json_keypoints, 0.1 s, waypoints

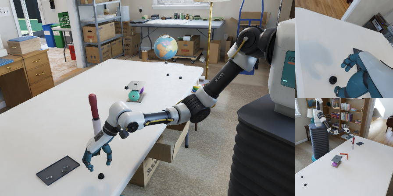R 549 -431 62, 0 0 -100, 97 -25 0, 48, tips 15 17 125, 24 82 126, 6 79 126, -10 40 66, -21 39 59. Base. Camera 806 277 682, -52 -74 -43, -81 59 -4
{"arm": {"points": [549.1, -430.7, 182.3, 515.8, -422.2, 62.4, 582.0, -439.4, 62.3], "thumb": [14.9, 16.8, 124.8], "index": [23.5, 81.6, 125.6], "middle": [6.3, 78.9, 125.6], "ring": [-9.5, 40.3, 65.9], "little": [-21.3, 39.0, 59.4]}, "base": [0.0, 0.0, 0.000]}

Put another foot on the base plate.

{"arm": {"points": [548.8, -430.0, 182.5, 521.2, -423.7, 62.4, 576.3, -438.1, 62.5], "thumb": [15.0, 20.2, 124.7], "index": [23.5, 69.6, 125.6], "middle": [6.3, 74.5, 125.5], "ring": [-9.5, 40.3, 65.7], "little": [-21.0, 39.1, 58.0]}, "base": [0.5, 0.3, 0.000]}
